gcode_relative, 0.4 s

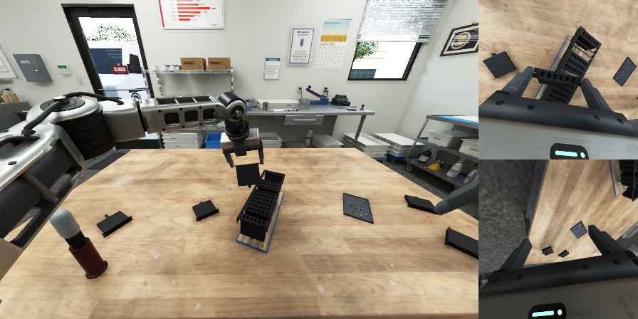R 347 -282 294, 42 0 -91, 58 77 27, 110. L 603 116 227, 39 -12 -91, 13 -97 18, 93. Base. Camera 129 22 481, 87 22 -45, 24 -97 0

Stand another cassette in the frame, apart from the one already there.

T2 G91 G1 X52.7 Y-46.5 Z-6.1 A-1.7 B-23.7 C-7.5 S80.0
